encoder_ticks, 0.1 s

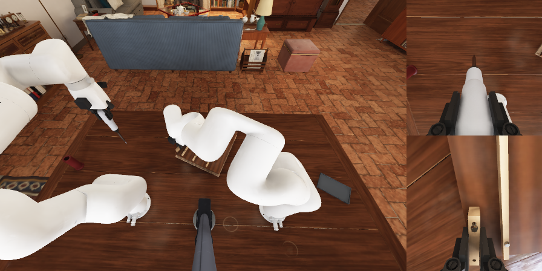R joints -81 -42 129 101 39 55 -114, 370 149 74, 1 0 -100, -54 -84 -1, 11. L joints 2 -35 -17 129 -9 85 -11, 349 440 337, 0 0 -100, 0 -100 0, 34. Camera -87 2 799, 59 2 -81, 3 -100 0
1130,1569,3519,3200,2488,2678,748,11,2076,1651,1856,3513,1941,3016,1928,34

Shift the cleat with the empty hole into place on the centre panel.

1127,1571,3520,3195,2483,2682,734,0,2076,1652,1857,3510,1942,3018,1928,0
